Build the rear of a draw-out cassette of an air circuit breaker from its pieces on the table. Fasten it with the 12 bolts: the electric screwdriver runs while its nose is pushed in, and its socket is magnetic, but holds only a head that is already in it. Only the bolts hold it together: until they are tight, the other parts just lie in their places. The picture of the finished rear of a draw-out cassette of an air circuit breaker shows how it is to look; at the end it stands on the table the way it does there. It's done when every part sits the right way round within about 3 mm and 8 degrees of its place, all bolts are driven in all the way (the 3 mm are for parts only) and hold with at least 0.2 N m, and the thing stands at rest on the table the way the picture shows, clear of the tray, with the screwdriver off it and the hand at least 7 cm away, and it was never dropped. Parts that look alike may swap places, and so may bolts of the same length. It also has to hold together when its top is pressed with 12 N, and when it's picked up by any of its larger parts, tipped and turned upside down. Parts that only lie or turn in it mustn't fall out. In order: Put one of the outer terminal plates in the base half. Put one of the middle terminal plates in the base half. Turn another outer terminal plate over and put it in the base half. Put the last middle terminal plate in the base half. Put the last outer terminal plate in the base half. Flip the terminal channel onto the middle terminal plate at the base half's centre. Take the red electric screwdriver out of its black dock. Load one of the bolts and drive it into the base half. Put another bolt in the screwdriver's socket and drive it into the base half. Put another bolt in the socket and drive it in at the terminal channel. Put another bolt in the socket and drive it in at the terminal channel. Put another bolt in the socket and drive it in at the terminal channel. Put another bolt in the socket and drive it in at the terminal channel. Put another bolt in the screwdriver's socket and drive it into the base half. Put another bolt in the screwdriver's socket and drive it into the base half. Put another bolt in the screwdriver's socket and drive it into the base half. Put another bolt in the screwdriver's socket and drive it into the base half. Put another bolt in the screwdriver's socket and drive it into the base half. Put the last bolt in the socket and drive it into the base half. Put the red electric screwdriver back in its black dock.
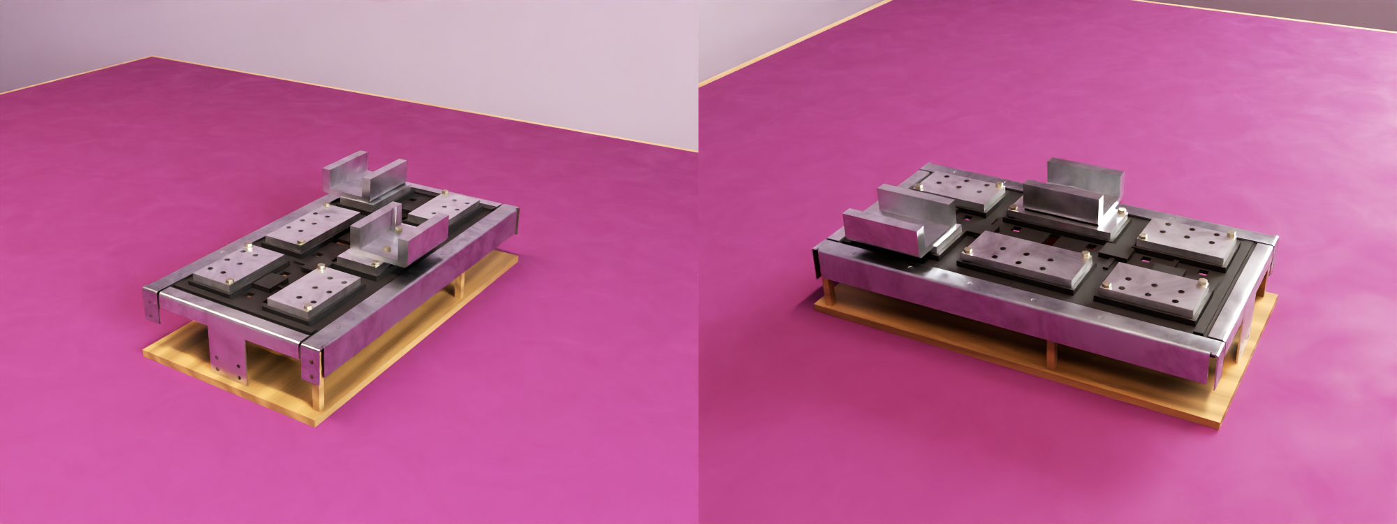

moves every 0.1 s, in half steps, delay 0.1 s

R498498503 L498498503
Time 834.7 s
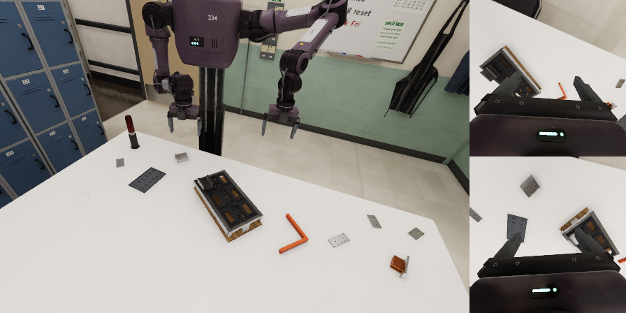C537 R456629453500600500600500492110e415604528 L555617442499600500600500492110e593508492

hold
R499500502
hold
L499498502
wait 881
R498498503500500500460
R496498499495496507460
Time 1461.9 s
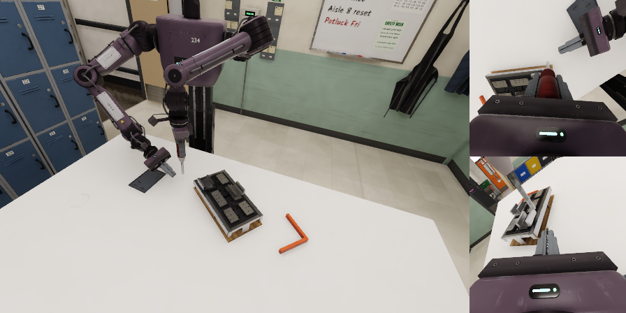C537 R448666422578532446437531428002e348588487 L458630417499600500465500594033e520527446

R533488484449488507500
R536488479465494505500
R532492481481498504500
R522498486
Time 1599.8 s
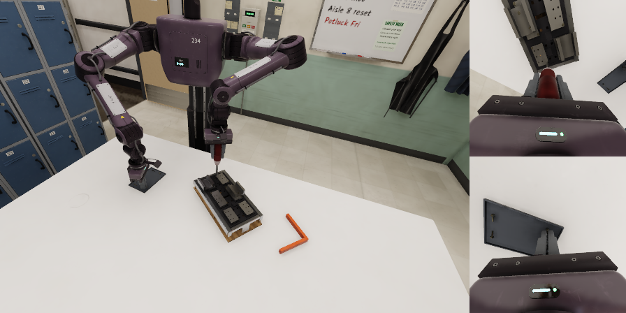C537 R410688423499600500501500400002e369568459 L494646434500600498401500483033e554538456

hold
hold
hold
hold
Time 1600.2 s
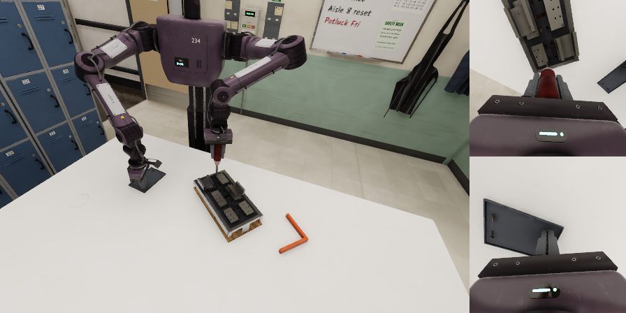C537 R411688423499600500501500400002e369568459 L494646434500600498401500483033e554538456

L503508507
hold
hold
hold
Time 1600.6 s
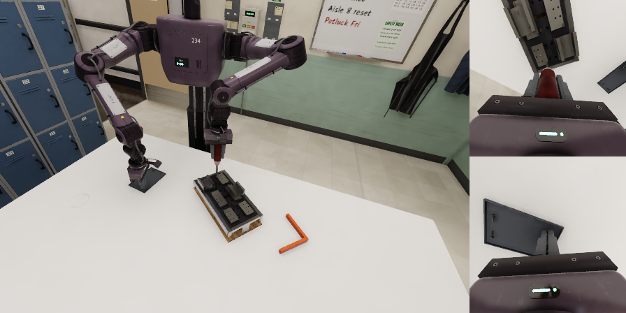C537 R411688423499600500501500400002e369568459 L494646434500600498401500483033e554539456

hold
hold
hold
L501508506
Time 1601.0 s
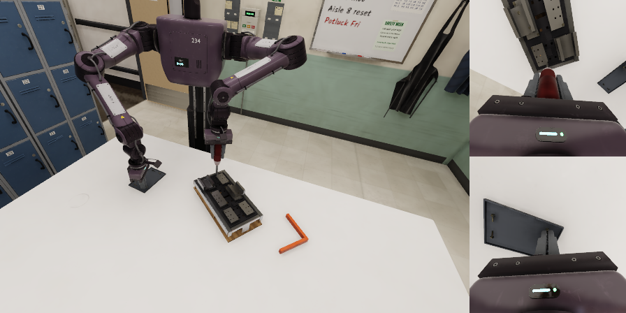C537 R411688423499600500501500400002e369568459 L494646434500600498401500483033e554539456

hold
hold
L503506507
Le501516498
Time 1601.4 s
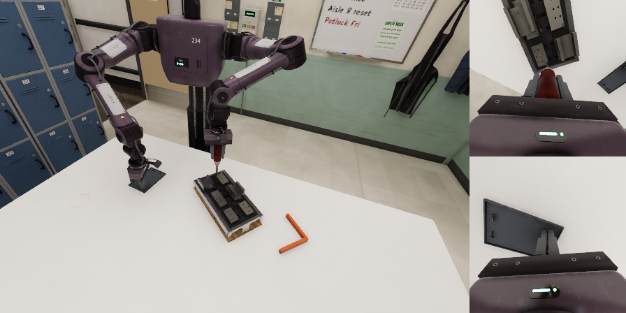C537 R411688423499600500501500400002e369568459 L493646434500600498401500483033e553539456

hold
Le501516498
hold
hold
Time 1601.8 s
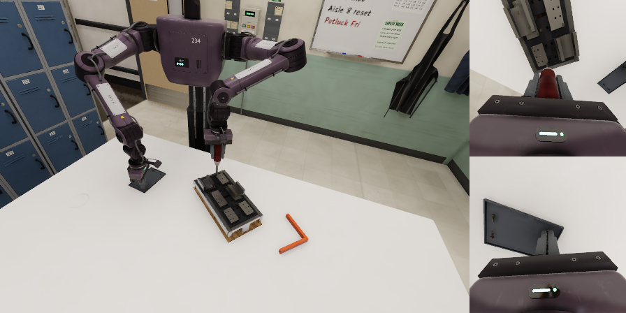C537 R411688423499600500501500400002e369568459 L494646434500600498401500483033e555541456

hold
hold
hold
hold
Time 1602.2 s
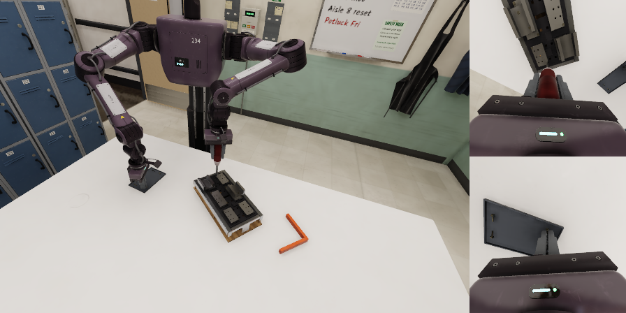C537 R411688423499600500501500400002e369568459 L494646434500600498401500483033e555541456

hold
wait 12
R500496500
R499484502 L502500504
R503470502498502499500 L501492503
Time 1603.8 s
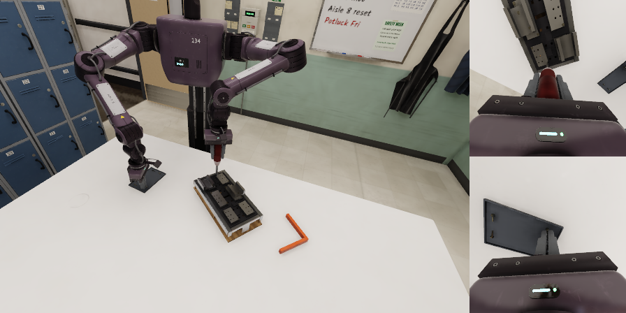C537 R410688422499600500501500400002e369568459 L494646434500600498401500483033e555541456

R513458502492506490500 L501486503
R529454500486512478500 L499478502501502498500
R549462499478518461500 L494464501501506498500
R562474498473524448500 L485460497500514500500
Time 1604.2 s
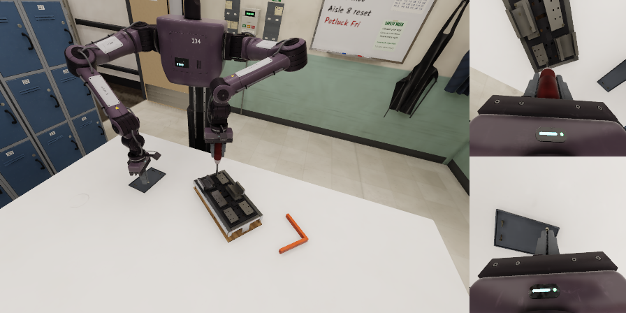C537 R414680422507600494496494400002e362564462 L494644434500600500401500484033e555540457

R566478496472526442500 L475468490500526500500
R567476495472526438500 L465478484500538500500
R568474496475524434500 L457484478500548500500
R567472497477522434500 L453484477500552500500
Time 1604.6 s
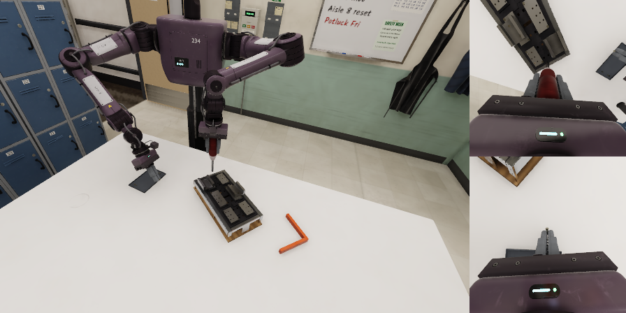C537 R431674421548581467468481407002e347570475 L487637431500600500400500508033e551536455

R564470498479520432500 L454484478500552500500e451482476
R562470498479516432500 L454486478499552502500
R560470500482512434500 L456486480499554502500
R558474501486510442500 L456486480499554502500
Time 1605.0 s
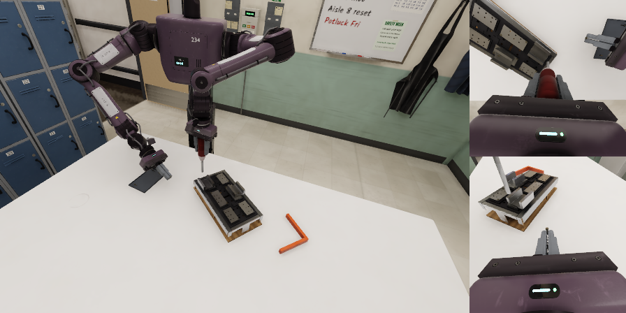C537 R445667420575543449448489415002e346583485 L477634426500600500412500548033e541533450

R552482494491506457500 L454486478499554502500
R546490490494504474500 L455486481500552500500e445482489
R534494489496502488500 L458486481500548500500
R520496492 L462486481499544502500
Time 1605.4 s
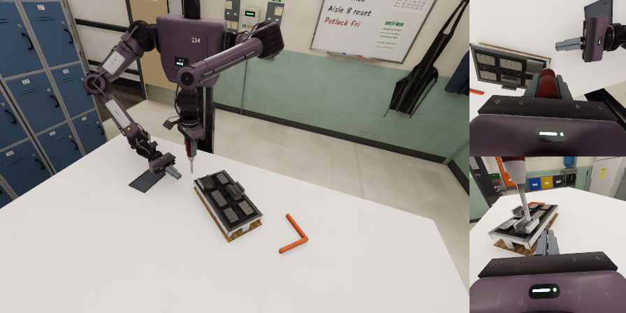C537 R456664418581517444443500418002e355597488 L466632421500600500439500579033e530530447

R509498497 L469490486499536502500
L477492491498528499500
L485492494498520499500
R501500503 L491494499500512500500
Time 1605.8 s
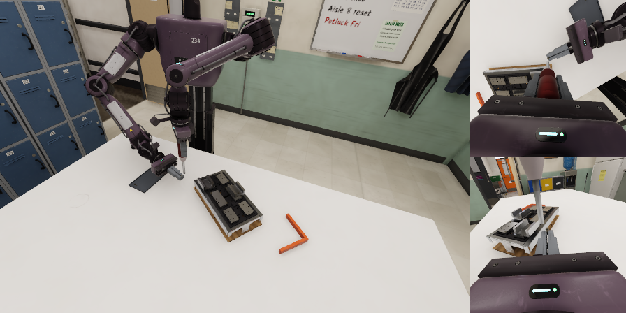C537 R457664416581516444443500418002e357598487 L459630417500600499461500592033e522528446

L497496501499506502500
hold
L503496502500500500500
hold
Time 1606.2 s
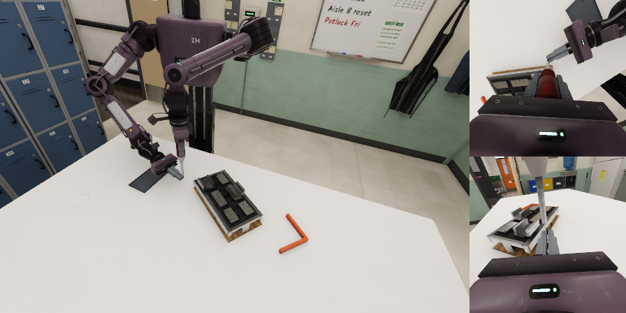C537 R457664417581517444443500418002e357598487 L458630417499600499465501594033e520527446

L501498503
hold
hold
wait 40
L497500501
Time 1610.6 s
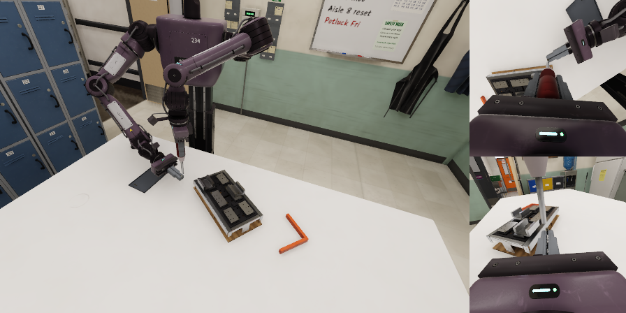C537 R457664417581517444443500418002e357598487 L459630417500600499465500594033e520527446

L493504500
L494508501
L497506501
L499504502
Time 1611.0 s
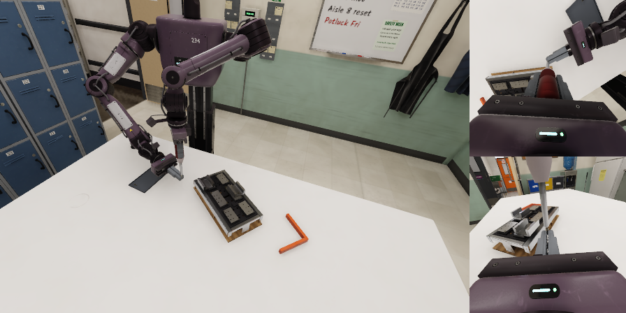C537 R457664416581517444443500418002e357598487 L457632417500600499465500594033e519528445

L501502503
L503502502
L503500502500496500500
R502496501 L503498502500478500500
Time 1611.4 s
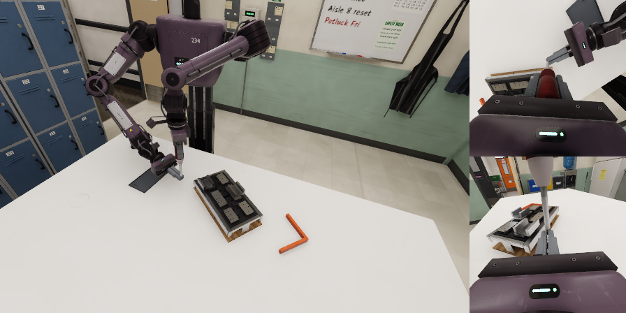C537 R457664417581517444443500418002e357598487 L457633416500600499465500594033e518529445

L503498502500462500500
L502500504500452500500
L502500504500448500500
L502500504500446500500
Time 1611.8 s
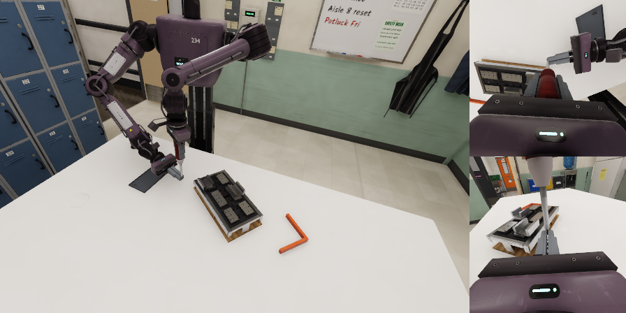C537 R457664416581517444443500418002e357598487 L457633417500600499438500579033e519531444

L501498506500446500500
L499500504500446500500
L498498503500448500500e495510497
L499498502502448501500
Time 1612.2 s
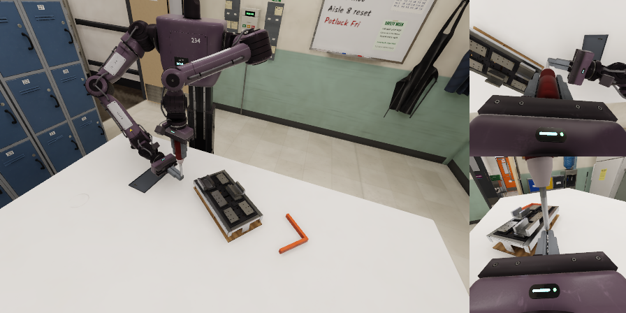C537 R457664417581517444443500418002e357598487 L457633417500600499411501546033e521535444

L499500502502446501500
L499500502500442500500
L500498500499438502500e496502499
L502498501499434502500e497494501
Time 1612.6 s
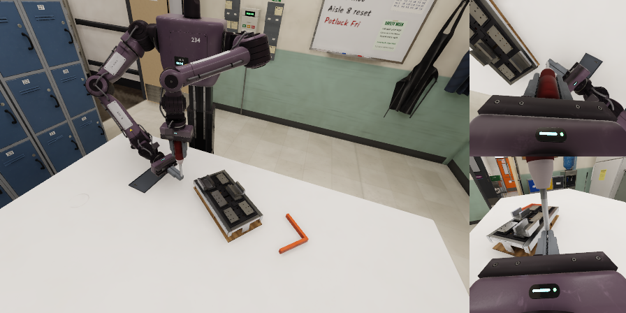C537 R457664416581517444443500418001e357598487 L457633417501600500400501504033e520537443

L503496502499430502500e498500499
L502496504499428502500e496498499
L502498504500430500500
L501498503500432500500e496506499
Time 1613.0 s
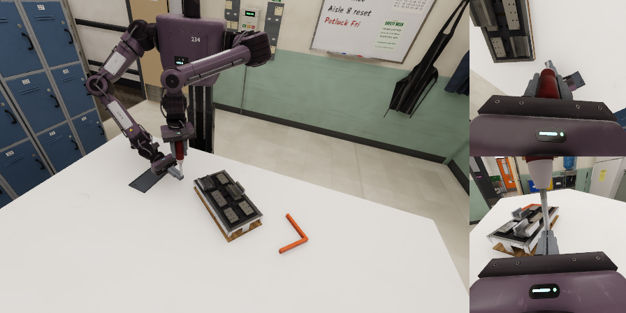C537 R457664416581517444443500418001e357598487 L457633417500600500412500452033e521536443

L501498503500438500500e493494500
L502498501500448500500
L501498503500460500500
L502500504500476500500
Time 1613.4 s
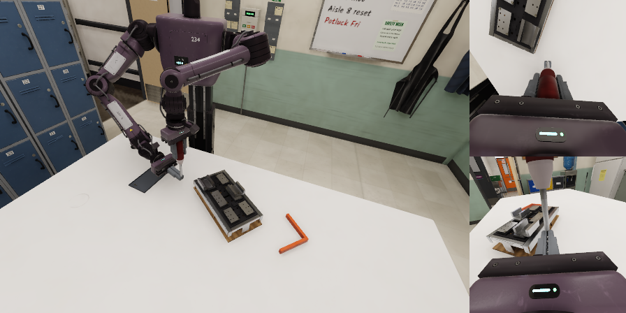C537 R457664416581517444443500418002e357598487 L457633417501600500441500419033e520536443

L503498502500490500500
L502498501
hold
hold
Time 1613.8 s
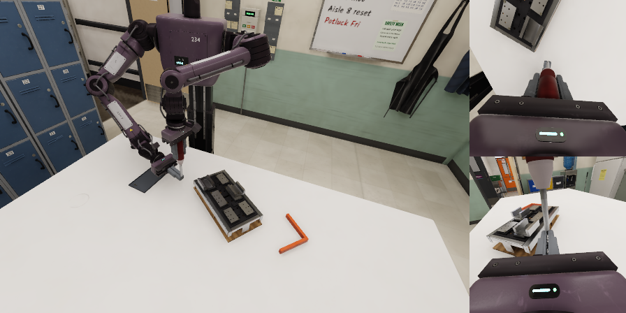C537 R457664416581517444443500418002e357598487 L457633417501600500448501415033e521538443

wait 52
R501498503500500500515
R501498503500500500507
hold
hold
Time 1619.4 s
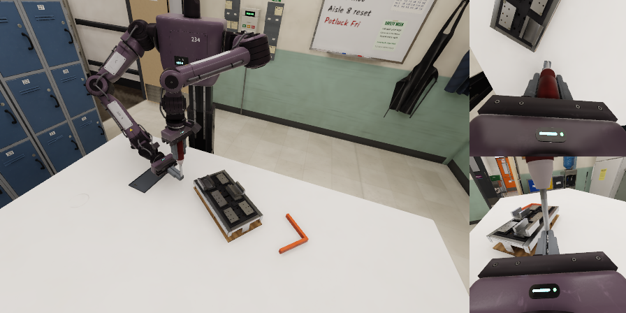C537 R457664416581517444443500418009e357598487 L457633417501600500448501415033e520538443

hold
hold
hold
R492498509
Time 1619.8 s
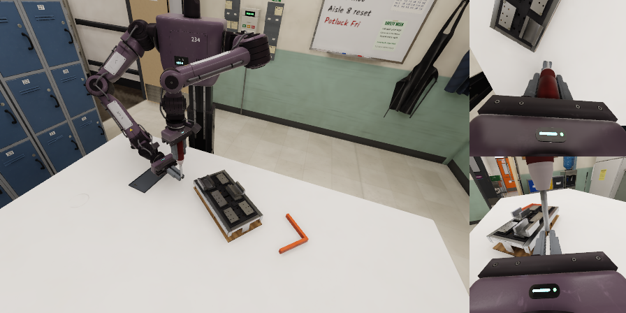C537 R457664416581517444443500418007e357598487 L457634417501600500448501415033e520538443

R478494519
R466496521515502496500 L507490500500502500500
R462500520533506491500 L517480497500504500500
R463506511550512488500 L534482489499510502500e522482507
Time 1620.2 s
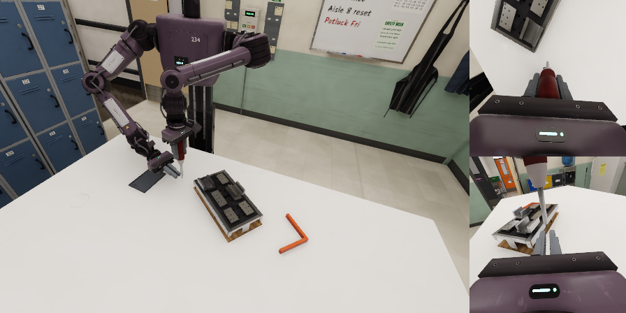C537 R452663420580520444442508419007e353596489 L458632416501600500447501415033e521537443

R471510504562516484500 L553490483499516502500
R476512500566520485500 L571496478500522500500
R474512499568522486500 L580500472500524500500
R473512501566526485500e484478499 L585500468500526500500
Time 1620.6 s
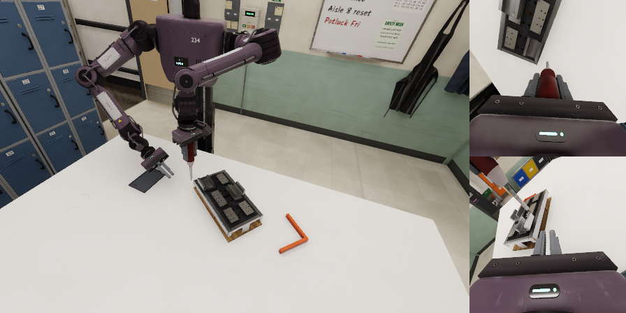C537 R445666421577534446436544437007e346591493 L468631412500600500437500422033e529534445

R472512502565530486500 L586500469500528500500
R469512503564532488500 L585500471498526499500
R470512501561536488500 L585500471498526499500e531492514
R472512502560540490500 L585500471500528500500
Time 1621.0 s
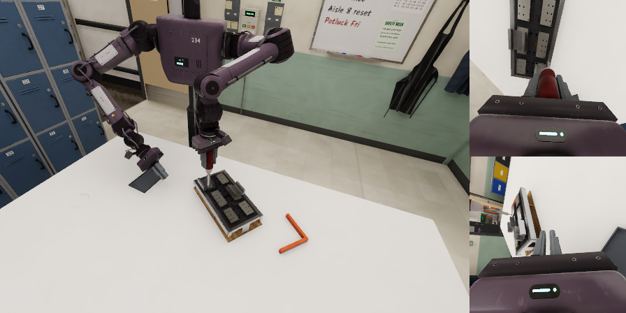C537 R438669421569554452434575490007e342587494 L489632404500600500421500439033e539533449

R472514502560540490500 L586500469500528500500
R470514501557544491500 L586502469498526499500e528514512
R469512503556546492500 L586502469498526499500
R471510504553548493500 L587502472500526500500e520518509
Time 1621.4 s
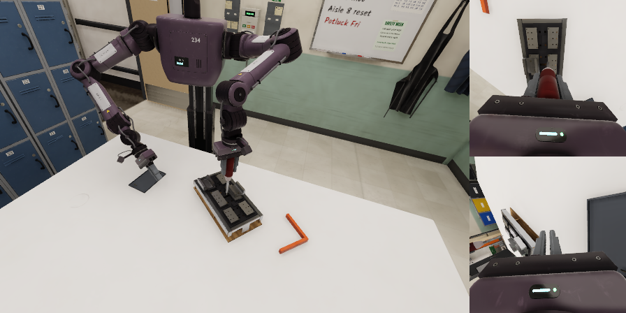C537 R431672421559570459446572544007e341586494 L509633396500600500410500456033e547533453

R469510503551552496500 L585498471500528500500
R468512505550554498500 L580502475500526500500
R469510503547556498500 L570502475498522499500e504520498
R469510503546558500500 L554512481498518499500
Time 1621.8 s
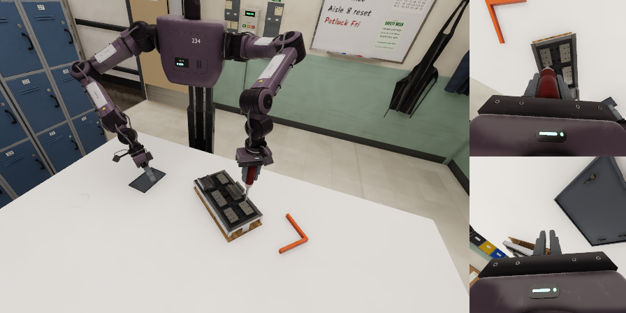C537 R424675421546582467475547585007e342586493 L527634389500600500403500475033e551535455

R469510503543558500500e520502477 L537520489500512500500
R469510503539560503500 L518520495500506500500
R466510503537562506500 L504516501
R465510505536564508500 L499508504
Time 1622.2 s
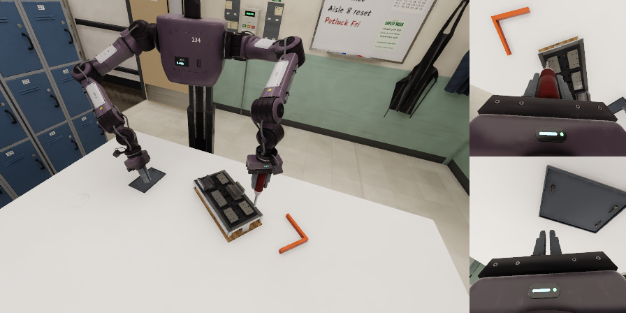C537 R417677421532592477518517597007e345587490 L534639386500600500401500483033e552539454

R466508503533566508500 L498498503
R466508503529566510500 L498496503
R468508505527566511500
R469506503523564513500
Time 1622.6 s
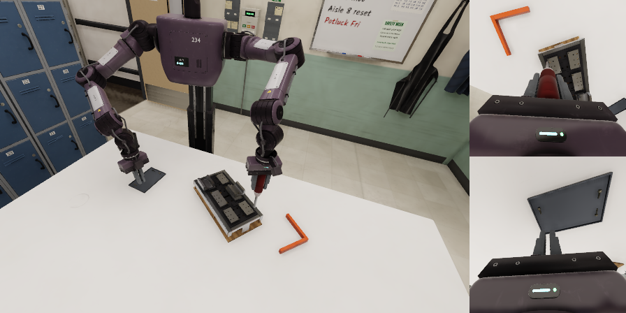C537 R409680422517598488564498577007e350590486 L534640386500600500401500483033e551540454

R471508504520560514500
R476506503515552513500e529504471
R481504504511542512500
R485500504508530510500
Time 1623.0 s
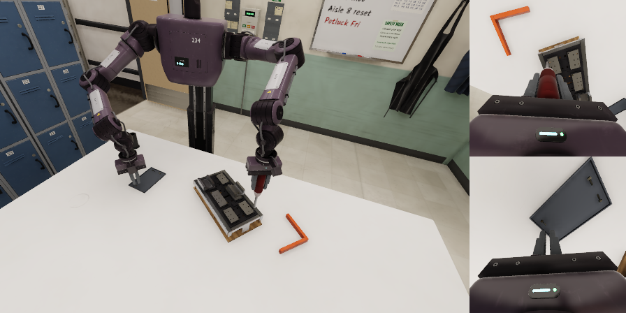C537 R404681422504600497590498543007e356592481 L534640386500600500401500483033e552540454

R489500505505520506500
hold
R496500502500502500500
hold
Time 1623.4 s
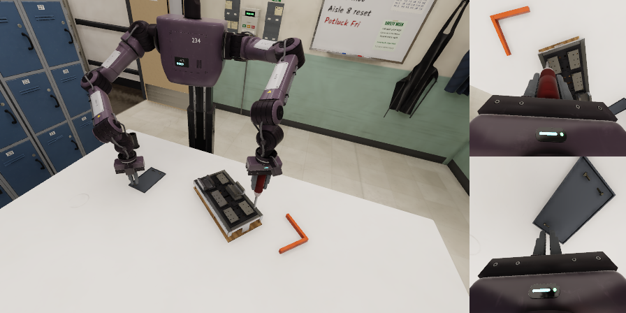C537 R402682422500600500595500531007e358592479 L534640386500600500401500483033e552540454

R499498502
hold
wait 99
R499502502500502500493
R497512501 L497500501
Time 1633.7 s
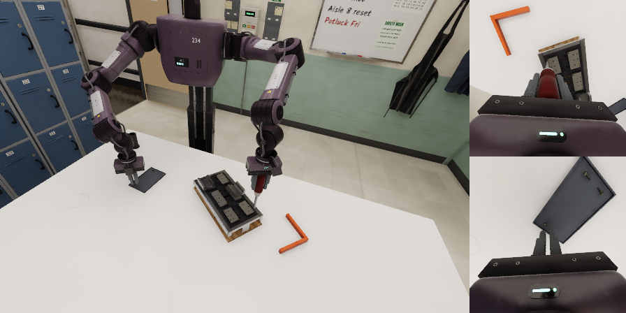C537 R402682422500600500595500531007e358592479 L534640386500600500401500483033e552540454

R496520502 L497504498
R498518503 L497504501500502500500
R499514502 L498504503e495518494
R498510503 L499502504
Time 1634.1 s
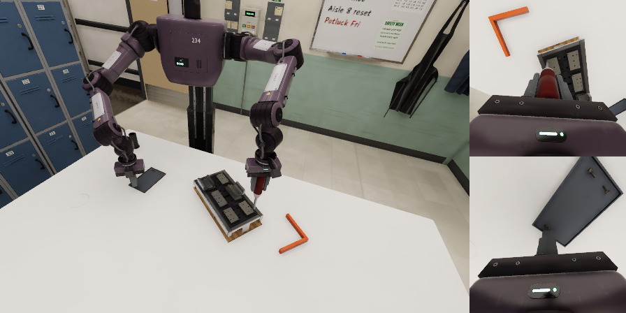C537 R402686422500600500595500530000e359593479 L534641386500600500401500484033e551541453

R498506506 L501500503
R499502509 L499498502
R496498509 L498498503
R496498509
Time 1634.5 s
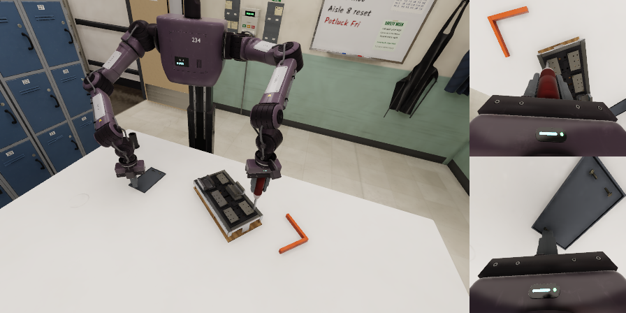C537 R401687423500600500595500530000e360594480 L534642385500600500401500484033e551543453

R496498509 L499496504
R498498511 L499496504
R497498512
R495500511 L498496503
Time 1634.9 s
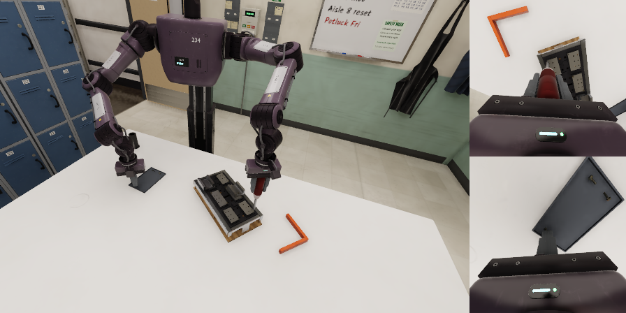C537 R401687424500600500595500530000e358594481 L534643386500600500401500484033e551543453

R495500511 L496496502
R495498511 L499498502
R496498509
R499496504 L501496506
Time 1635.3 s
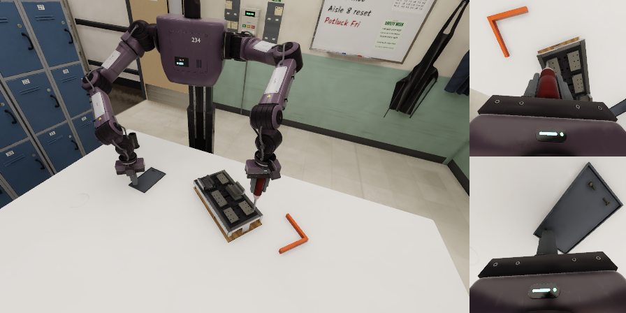C537 R400687426500600500595500530000e357594482 L534643385500600500401500484033e551543453

R500494500499500502514 L500496507
R501488498499496502509 L499498504
R502484501500488500500
R501486503500478500500 L498498503
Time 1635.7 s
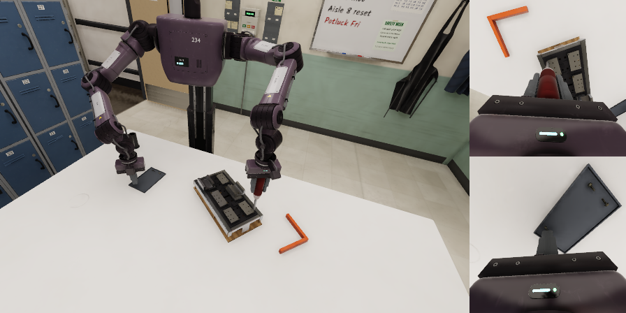C537 R400685426499600500594501533006e357593482 L534643386500600500401500484033e551543453

R499490504500472500500
R501490506500468500500
R501488506498468499500
R501490506500474500500
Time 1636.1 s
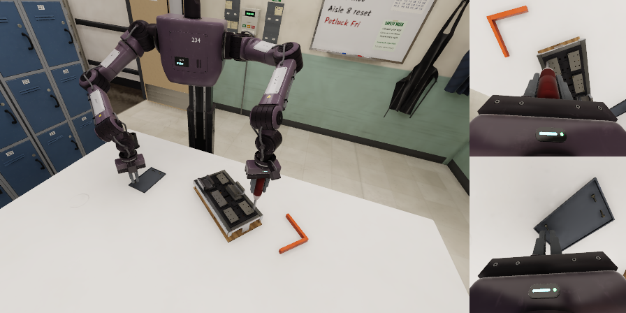C537 R401683427499600500585500553008e356592482 L534643386500600500401500484033e551543453

R499494504500482500500
hold
hold
hold
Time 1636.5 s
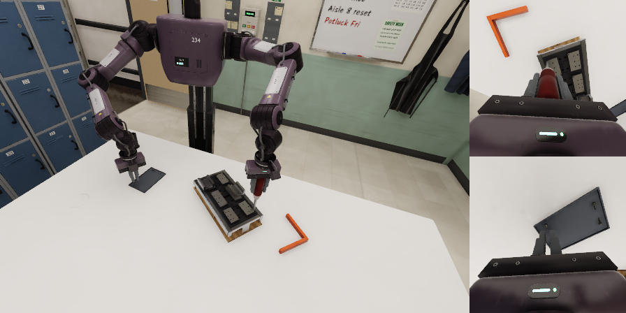C537 R401682427500600500579500562008e355591482 L534643386500600500401500484033e551543453

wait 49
R499500504500498500500
R498504503500492500500 L498498503
R499508502500488500500 L498500503
R499510502500488500500 L498500503
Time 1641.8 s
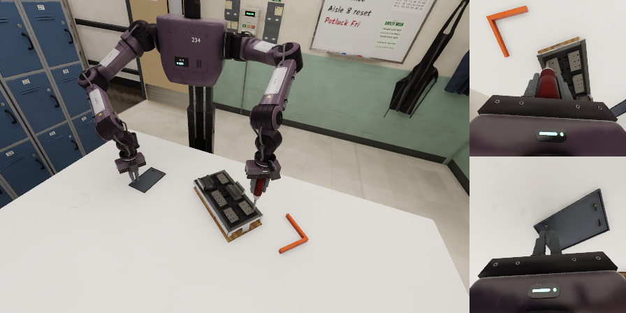C537 R401683427500600500576500565008e355591482 L534644386500600500401500484033e551544453

R499512502500488500500 L499500502
R499510502500490500500
R499508502500494500500 L499498504
R498510503 L501498506
